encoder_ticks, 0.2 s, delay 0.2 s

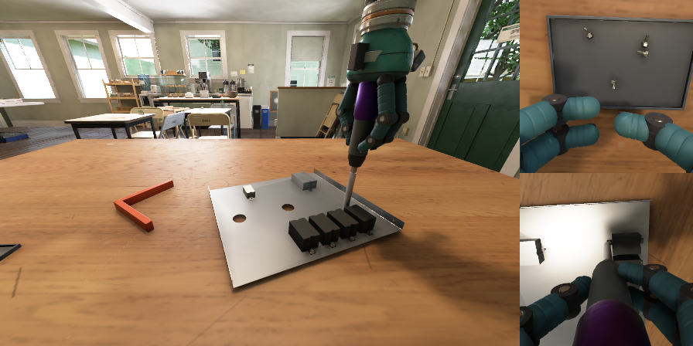R joints 94 59 -61 101 -91 96 41, 504 -169 161, -1 0 -100, -94 -35 1, 19, tips 0 -18 145, 12 17 146, -12 19 147. L joints 64 112 -73 116 -83 56 -67, 347 481 58, 0 -1 -100, 3 -100 1, 10, tips 0 14 129, 12 -13 131, -12 -13 131. Torso joints 429. Base. Head 0 24. Camera 195 0 237, 91 0 -41, 0 -100 0
3114,2721,1356,3192,1018,3142,2518,19,0,-18,145,12,17,146,-12,19,147,2771,3317,1221,3364,1105,2684,1284,10,0,14,129,12,-13,131,-12,-13,131,429,0,0,2048,2048,2322

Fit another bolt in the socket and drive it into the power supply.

3115,2721,1356,3192,1019,3143,2518,5,0,12,130,12,-6,135,-12,-8,134,2764,3317,1223,3382,1092,2677,1390,10,0,14,129,12,-13,131,-12,-13,131,429,0,0,2048,2048,2323
